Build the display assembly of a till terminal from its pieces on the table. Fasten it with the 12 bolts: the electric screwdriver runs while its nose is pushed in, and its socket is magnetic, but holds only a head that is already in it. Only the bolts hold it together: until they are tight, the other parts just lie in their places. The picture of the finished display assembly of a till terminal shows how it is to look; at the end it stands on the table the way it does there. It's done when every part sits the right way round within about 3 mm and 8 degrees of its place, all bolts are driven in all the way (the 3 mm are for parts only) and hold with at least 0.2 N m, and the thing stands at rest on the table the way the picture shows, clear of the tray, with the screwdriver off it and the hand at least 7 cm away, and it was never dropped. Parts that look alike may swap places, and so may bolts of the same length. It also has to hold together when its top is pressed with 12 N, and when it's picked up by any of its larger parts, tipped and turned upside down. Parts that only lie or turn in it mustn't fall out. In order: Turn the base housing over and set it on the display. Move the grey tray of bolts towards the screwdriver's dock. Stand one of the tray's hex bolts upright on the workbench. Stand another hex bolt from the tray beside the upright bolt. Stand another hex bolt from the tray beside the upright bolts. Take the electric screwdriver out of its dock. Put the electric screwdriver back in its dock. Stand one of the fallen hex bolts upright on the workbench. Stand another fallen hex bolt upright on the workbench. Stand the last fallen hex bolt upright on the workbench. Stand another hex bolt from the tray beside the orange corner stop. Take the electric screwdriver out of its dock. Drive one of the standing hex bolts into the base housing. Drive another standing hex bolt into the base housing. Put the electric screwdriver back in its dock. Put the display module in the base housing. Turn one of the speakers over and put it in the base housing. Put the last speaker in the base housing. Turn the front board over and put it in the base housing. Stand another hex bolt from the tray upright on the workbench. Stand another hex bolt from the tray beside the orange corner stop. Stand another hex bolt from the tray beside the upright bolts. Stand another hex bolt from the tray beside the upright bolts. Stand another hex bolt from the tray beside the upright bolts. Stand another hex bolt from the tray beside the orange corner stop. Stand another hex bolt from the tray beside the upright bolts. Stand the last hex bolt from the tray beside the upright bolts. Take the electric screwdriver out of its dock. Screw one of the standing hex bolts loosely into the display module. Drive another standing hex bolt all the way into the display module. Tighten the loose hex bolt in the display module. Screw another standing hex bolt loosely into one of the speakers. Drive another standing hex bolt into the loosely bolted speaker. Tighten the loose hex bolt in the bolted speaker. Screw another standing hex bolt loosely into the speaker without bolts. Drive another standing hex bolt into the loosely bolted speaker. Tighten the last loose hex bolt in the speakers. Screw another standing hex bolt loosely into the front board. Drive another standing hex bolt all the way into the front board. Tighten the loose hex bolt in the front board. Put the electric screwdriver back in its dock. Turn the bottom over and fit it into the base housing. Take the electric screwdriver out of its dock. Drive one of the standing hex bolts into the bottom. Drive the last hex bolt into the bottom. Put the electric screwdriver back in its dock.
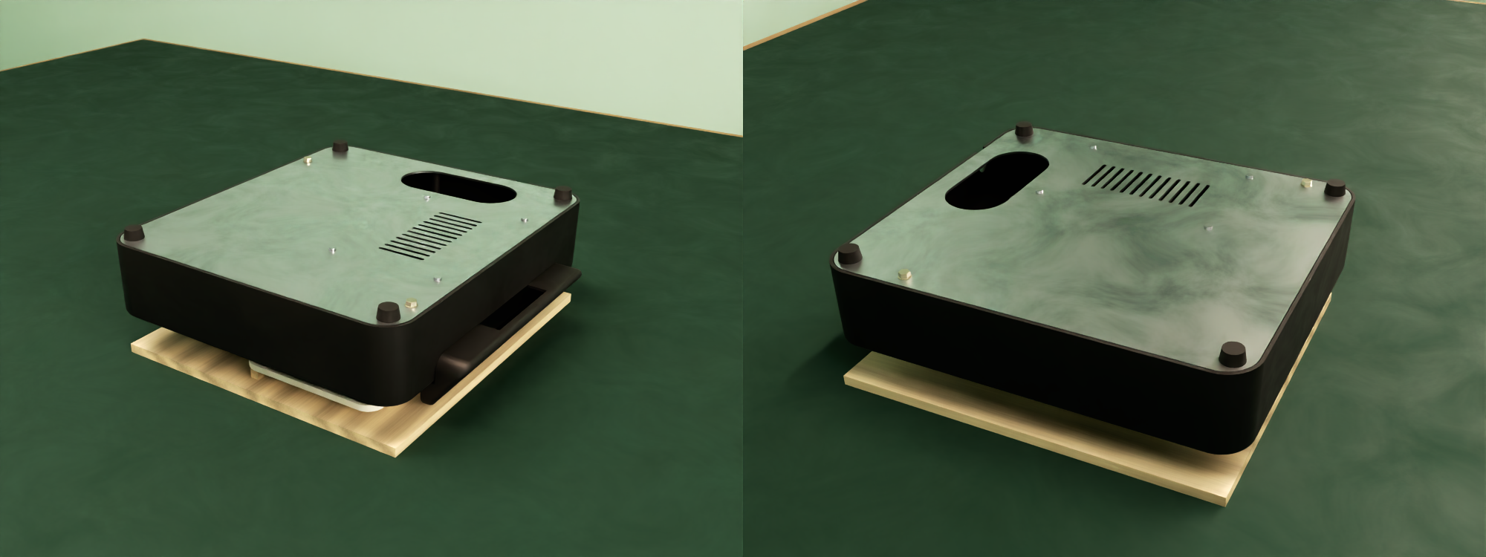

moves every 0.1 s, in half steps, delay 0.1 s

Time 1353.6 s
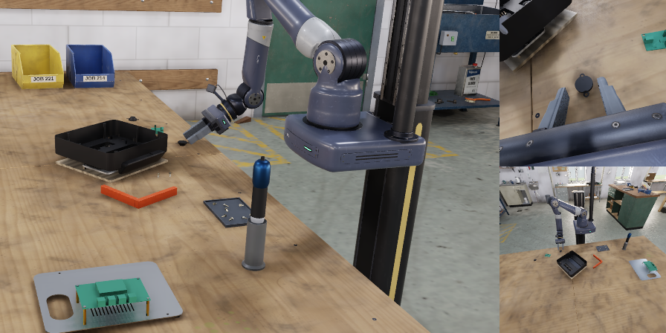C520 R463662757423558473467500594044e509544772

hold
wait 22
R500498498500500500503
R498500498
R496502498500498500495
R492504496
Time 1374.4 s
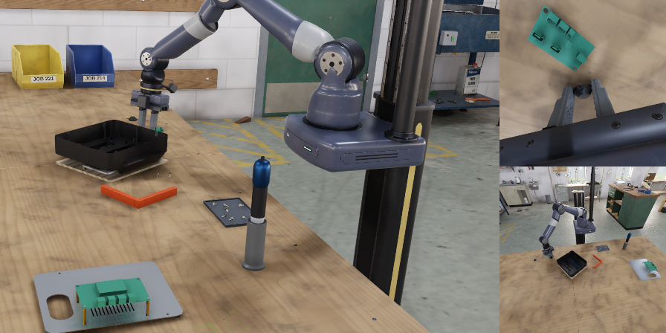C520 R431666772495599491589500454028e490550750

hold
R502500498
hold
R502500498500500500497
R502500498500500500497
R502500500500500500497
R502500500500500500511
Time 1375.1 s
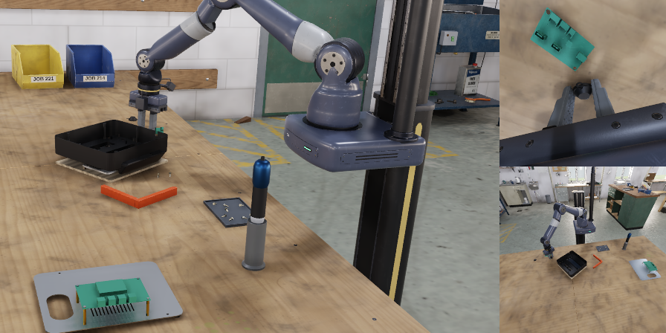C520 R431666772498600497589501454027e489550748

hold
hold
hold
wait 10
R502494500
R502490500
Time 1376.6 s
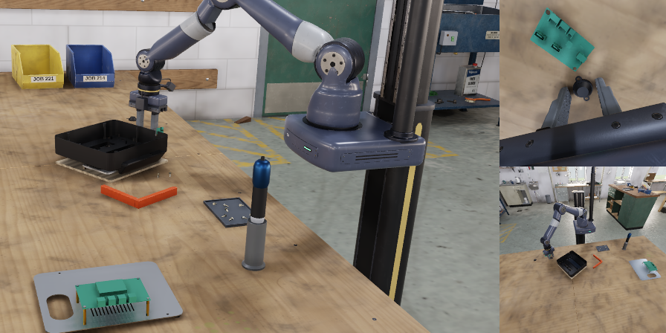C520 R431666772498600497589501454038e489550748

R502484500
R500482500
R500482500
R500486500
hold
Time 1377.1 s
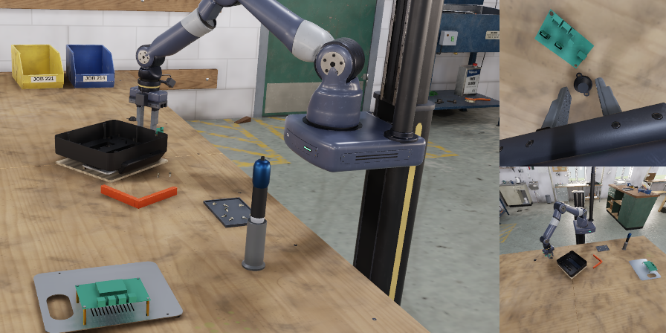C520 R431663772498600497589501454038e490548748

hold
hold
hold
hold
R502498500
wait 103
R500496500500498500500
R500494500500490500500
R500488502500480498500
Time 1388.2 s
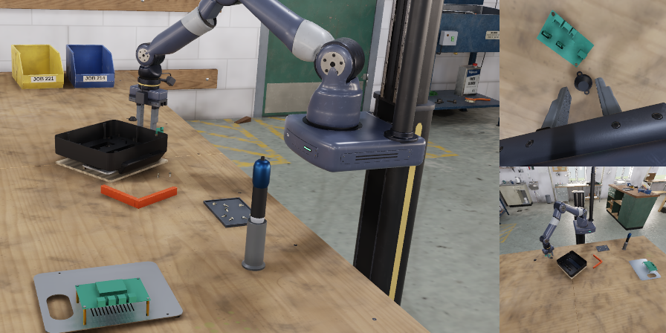C520 R431662772498600497589501455038e490547748

R502482504502466498500
R502482504504454500504
R504486502504450500500
R504494502502454500500
R502508502502466500497
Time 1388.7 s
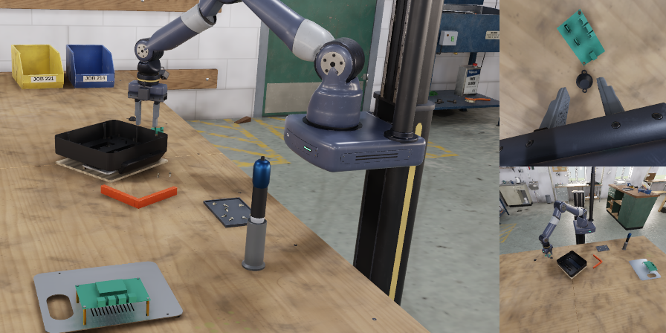C520 R431658773499600499599500487042e491546747

R502518502502480500500
R502520500
R502516498500498500500
hold
hold
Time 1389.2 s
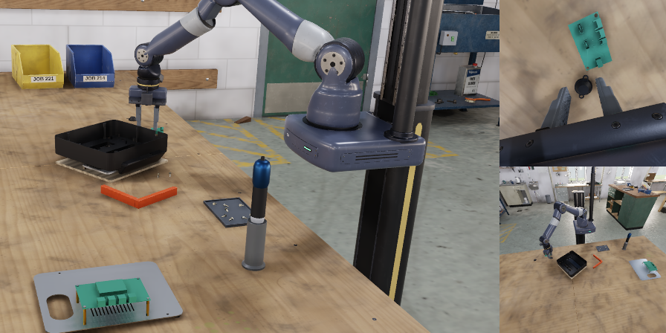C520 R431663774500600500600500505039e490548748

hold
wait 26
R502500500
R502504500
R502508500500500500503
R500510500
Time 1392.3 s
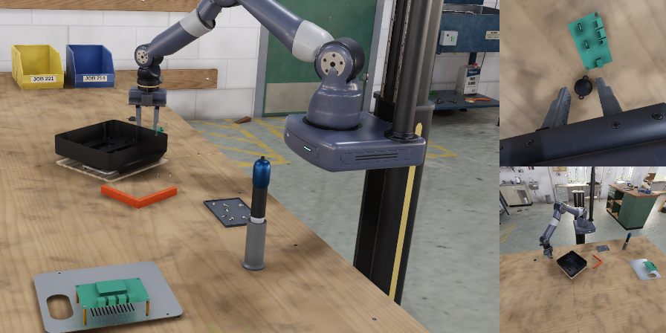C520 R431663773500600500600500505039e490549748

R500510500500500500494
R500510498
R502508498
R502506500
R500504500
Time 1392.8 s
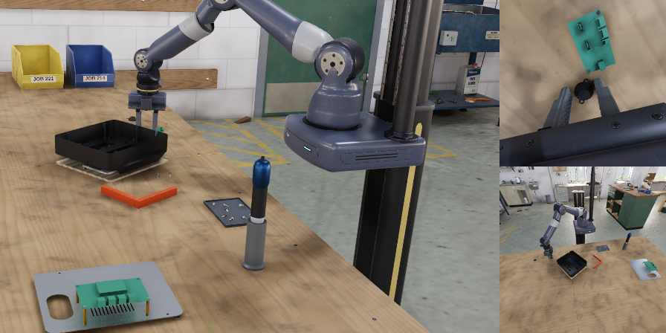C520 R431666773500600500600500505036e489551748

R500504500
R502504498
R502498500
hold
hold
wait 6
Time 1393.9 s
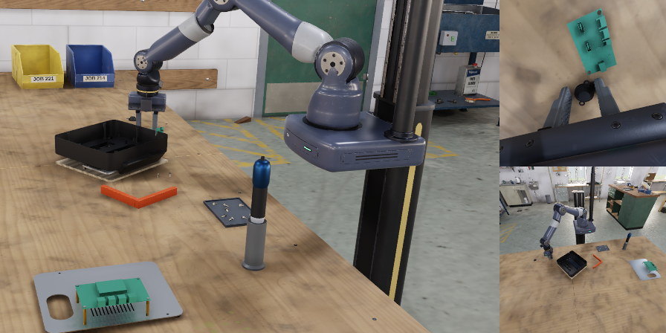C520 R431667774500600500600500505036e488552748

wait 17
R502498498
hold
hold
hold
hold
hold
hold
R502498500
hold
hold
hold
hold
hold
hold
hold
R502498500500500500464
hold
hold
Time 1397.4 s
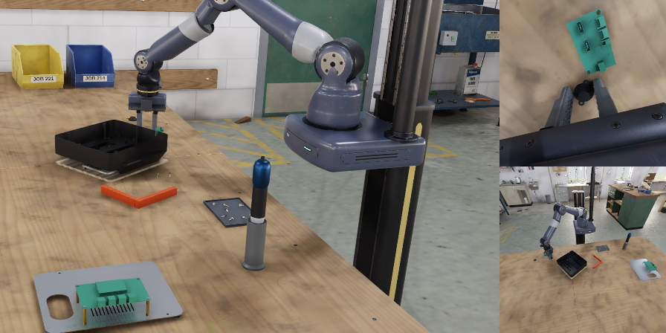C520 R431667773500600500600500505028e488551748

hold
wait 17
R500494498
R500488498
R500478500
R502468500
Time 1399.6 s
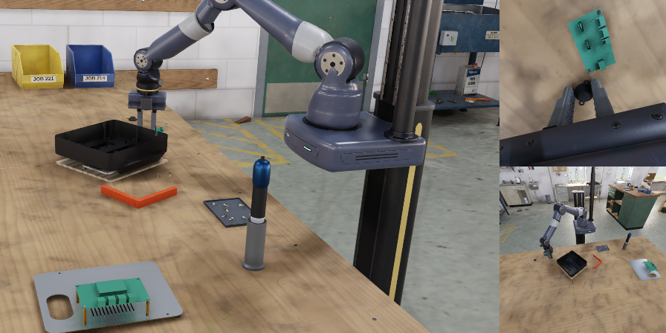C520 R431665773500600500600500505027e489551748

R502452500
R500436500
R502430486
R505430470
R501446446500502500500
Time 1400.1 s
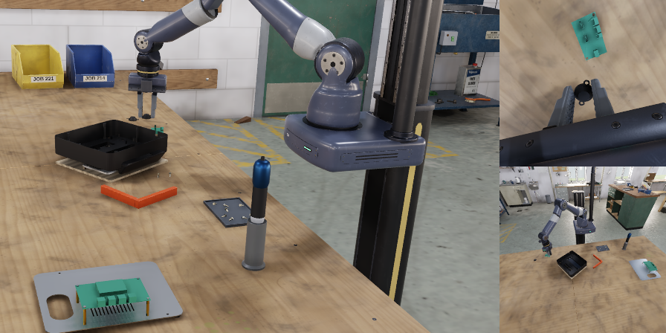C520 R431650771500600500600500505027e493542746

R498466426500504500500
R494486410500504500500
R490496400500504500500
R489500396500504500500
R486496398500504500500
